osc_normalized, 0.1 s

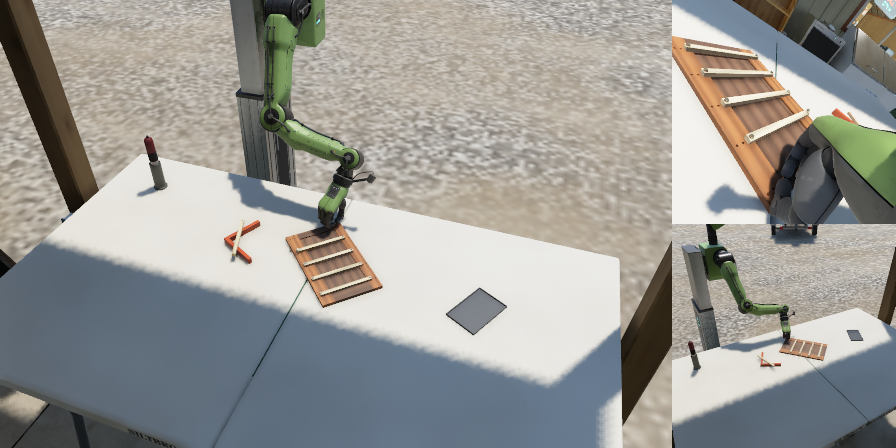R 357 -529 15, 0 -1 -100, -37 -93 1, 0, tips 19 36 105, 19 55 107, 7 45 76, -10 41 67. Base. Camera 821 -1827 1197, -25 72 -65, 95 33 -1

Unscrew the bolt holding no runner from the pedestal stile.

[0.000, 0.000, 0.000, 0.000, 0.000, 0.000, 1.00, 0.000, 0.000, 0.000, 0.000, 0.000, 0.000, 0.000, 0.000, 0.000, 0.000, 0.000, 0.000, 0.000, 0.000, 0.000]
